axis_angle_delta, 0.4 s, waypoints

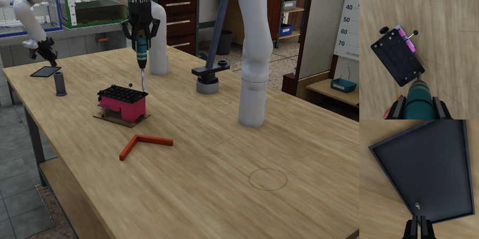R 491 -660 48, -33 -17 -93, 44 -90 0, 4. L 365 85 285, 1 0 -100, -99 16 -1, 36. Camera 906 1118 586, -50 -74 -46, -83 56 0

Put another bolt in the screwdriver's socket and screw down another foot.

right position: 0.0 0.0 0.0; gripper: 0.7
left position: 0.0 0.0 -0.1; gripper: 2.7
